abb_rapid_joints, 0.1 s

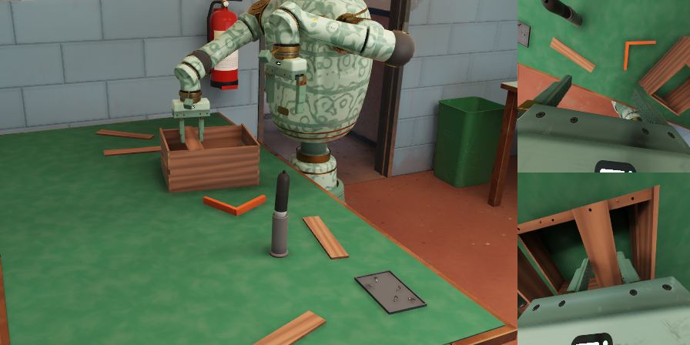R joints 67 5 -65 74 99 -125 -146, 508 -9 145, 0 1 -100, 93 -36 -1, 46. L joints 102 67 -81 103 141 -129 83, 450 373 337, 0 0 -100, 0 -100 0, 110. Torso joints 342. Base. Camera 1393 1532 741, -56 -74 -37, -81 59 2
T_ROB_R: MoveAbsJ [67.1,5.4,-65.1,74.2,99.1,-124.5,-146.2], vmax, fine, tool0;
T_ROB_R: g_MoveTo 46.2;
T_ROB_L: MoveAbsJ [101.9,67.1,-81.2,103.3,141.5,-128.9,83.3], vmax, fine, tool0;
T_ROB_L: g_MoveTo 110.0;
Set_torso [342.1];
Set_base [0.0,0.0,0.0];

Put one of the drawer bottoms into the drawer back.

T_ROB_R: MoveAbsJ [67.0,5.4,-65.2,74.3,98.9,-124.4,-146.3], vmax, fine, tool0;
T_ROB_R: g_MoveTo 61.2;
Set_base [0.0,0.1,0.0];
